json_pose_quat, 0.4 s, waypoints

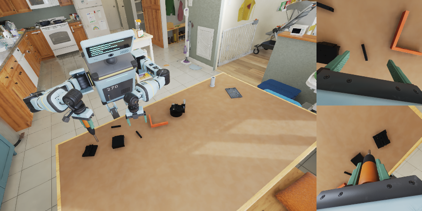R 495 -301 1001, 0 0 -100, -71 -71 0, 36. L 501 -16 867, -3 2 -100, 33 94 0, 104. Base. Camera 1271 -201 1617, -70 33 -63, 50 86 -11
{"right": {"position": [0.495, -0.301, 1.001], "rotation": [0.001, 0.924, -0.382, 0.000], "gripper": 0.036}, "left": {"position": [0.501, -0.016, 0.867], "rotation": [0.017, -0.170, -0.985, -0.005], "gripper": 0.104}, "base": [0.000, 0.000, 0.000]}

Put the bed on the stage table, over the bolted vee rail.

{"right": {"position": [0.495, -0.301, 1.003], "gripper": 0.026}, "left": {"position": [0.500, -0.016, 0.867]}, "base": [0.000, -0.055, 0.000]}
